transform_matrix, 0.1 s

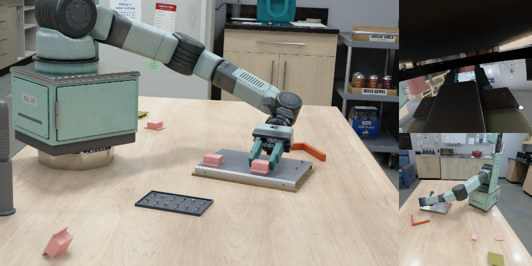R 395 281 48, 40 -81 -42, 90 44 1, 40. Camera 1439 -890 502, -71 66 -24, 67 74 4
matrix: -0.180 0.898 0.400 0.395 0.380 0.439 -0.814 0.281 -0.907 0.006 -0.421 0.048; gripper: 0.040

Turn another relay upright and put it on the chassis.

matrix: -0.179 0.898 0.401 0.394 0.380 0.439 -0.814 0.283 -0.907 0.006 -0.420 0.048; gripper: 0.029
